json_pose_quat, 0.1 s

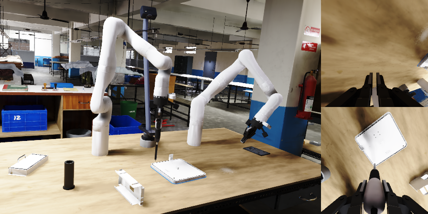R 321 -106 233, -1 0 -100, 87 -50 0, 34. L 341 502 111, -25 -44 -86, 35 -87 34, 8. Camera 1456 -725 551, -86 47 -18, 47 88 8
{"right": {"position": [0.321, -0.106, 0.233], "rotation": [0.000, 0.866, 0.500, -0.003], "gripper": 0.034}, "left": {"position": [0.341, 0.502, 0.111], "rotation": [0.203, 0.954, 0.151, -0.162], "gripper": 0.008}}

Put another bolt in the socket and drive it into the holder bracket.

{"right": {"position": [0.321, -0.105, 0.234], "gripper": 0.000}, "left": {"position": [0.333, 0.525, 0.111], "rotation": [0.150, 0.943, 0.252, -0.156], "gripper": 0.009}}
